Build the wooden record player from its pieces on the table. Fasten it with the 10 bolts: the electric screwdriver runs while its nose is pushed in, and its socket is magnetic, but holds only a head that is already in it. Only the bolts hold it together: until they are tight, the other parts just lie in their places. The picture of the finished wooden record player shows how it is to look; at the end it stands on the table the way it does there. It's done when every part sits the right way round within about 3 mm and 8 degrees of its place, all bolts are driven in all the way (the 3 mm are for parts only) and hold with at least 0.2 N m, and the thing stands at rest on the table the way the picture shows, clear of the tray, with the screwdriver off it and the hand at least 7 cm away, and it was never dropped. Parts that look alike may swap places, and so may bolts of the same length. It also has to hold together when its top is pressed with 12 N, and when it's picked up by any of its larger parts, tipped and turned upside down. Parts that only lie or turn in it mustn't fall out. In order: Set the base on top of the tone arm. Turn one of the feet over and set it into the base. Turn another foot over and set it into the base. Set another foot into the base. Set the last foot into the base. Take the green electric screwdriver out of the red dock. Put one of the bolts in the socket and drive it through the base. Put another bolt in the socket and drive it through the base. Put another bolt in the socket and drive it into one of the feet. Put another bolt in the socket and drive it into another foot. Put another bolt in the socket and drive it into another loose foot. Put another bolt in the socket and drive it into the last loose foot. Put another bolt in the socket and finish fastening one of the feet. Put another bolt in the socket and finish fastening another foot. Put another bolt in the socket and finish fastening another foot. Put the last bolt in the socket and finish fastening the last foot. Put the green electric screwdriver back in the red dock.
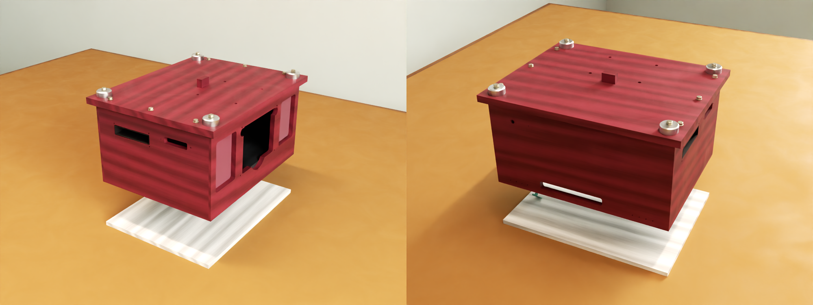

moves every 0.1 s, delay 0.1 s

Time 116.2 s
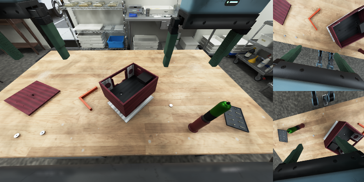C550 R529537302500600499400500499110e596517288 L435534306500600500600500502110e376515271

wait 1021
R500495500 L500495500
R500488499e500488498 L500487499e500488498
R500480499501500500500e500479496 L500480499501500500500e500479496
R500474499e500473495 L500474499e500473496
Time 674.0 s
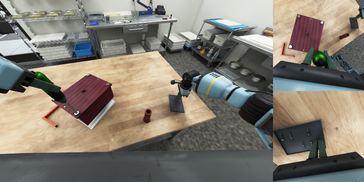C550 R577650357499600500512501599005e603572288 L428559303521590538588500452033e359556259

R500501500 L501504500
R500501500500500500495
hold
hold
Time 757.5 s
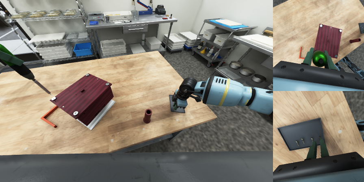C550 R562644331501600500487500401013e614561282 L392548323521590537587500451033e352536241

Re498494500 Le501512507
Le501516509
Le501510505
Re498503500 Le502514508
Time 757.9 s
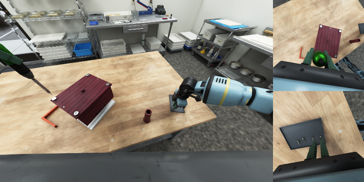C550 R562644332501600501487501401013e615561282 L391548323521590538587500451033e352540244

Le502510507
Le503510507
Le504514510
Le504513510
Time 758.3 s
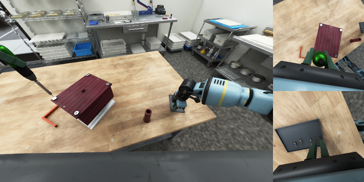C551 R562646333501600500487500401013e614564283 L392550324521590538587500451033e353547248

Le505516512
Le506516514
Le508516514
Le507514512
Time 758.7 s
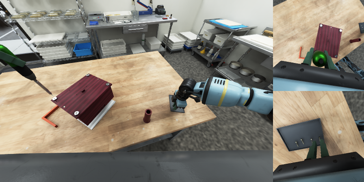C551 R562645332501600500487500401013e614563283 L391549324521590538587500451033e355553252

hold
hold
hold
R500500500
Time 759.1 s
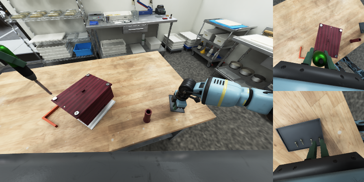C551 R562646333501600500487500401013e614563283 L392550324521590538587500451033e357557256

hold
hold
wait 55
L500500499
L499502498
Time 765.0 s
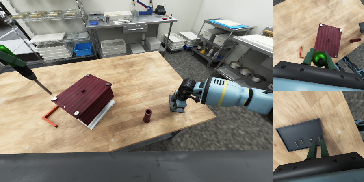C551 R562646333501600500487500401013e614563283 L392550324521590538587500451033e357557256

L498504498
L498504498
L499504497
L499502498
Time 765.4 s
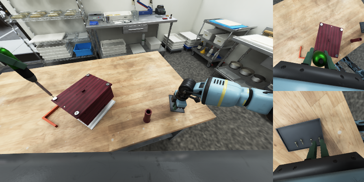C551 R562646333501600500487500401013e614563283 L391552323521590538587500451033e356557254

L500501499
L501501499
L502501499
L502500500
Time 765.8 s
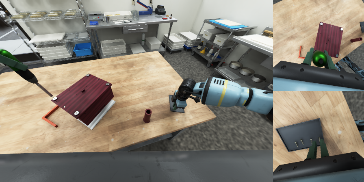C551 R562646333501600500487500401013e614563283 L391553323521590538587500451033e356557252

L501500501
L500500502
hold
L499499501
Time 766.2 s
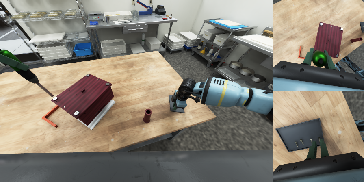C551 R562646333501600500487500401013e614563283 L391553323521590538587500451033e356558253

L498499500
L498500499
L498500498
L500500498
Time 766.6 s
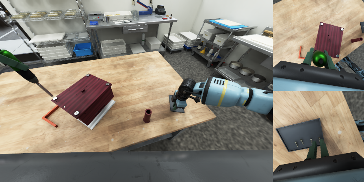C551 R562646333501600500487500401013e614563283 L391553323521590538587500451033e356558252

L501499498
L502499498
L502500499
hold
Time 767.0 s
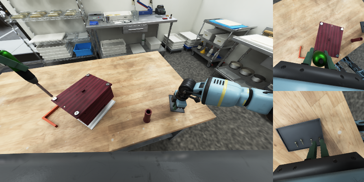C551 R562646333501600500487500401013e614563283 L391553323521590538587500451033e356558252

L501500501
L500499502
hold
L499500500
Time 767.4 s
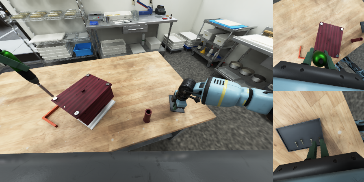C551 R562646333501600500487500401013e614563283 L391554323521590538587500451033e356558252

hold
L499501499
L499501499
L500501499
